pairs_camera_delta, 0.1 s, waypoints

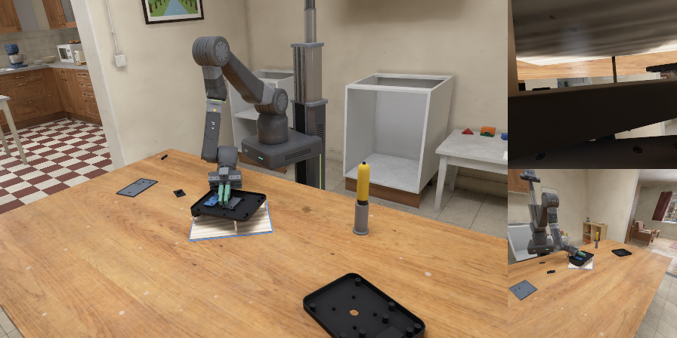R -99 103 1154, -2 67 -74, 100 -6 -7, 6. Base. Camera 630, -8 -91 -40

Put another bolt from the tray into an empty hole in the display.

position x=+0 y=+1 z=+1 rotation rx=+0.2 ry=-0.1 rz=-0.6 grip=-2 | base forward=+0 left=-1 turn_left=+0.0
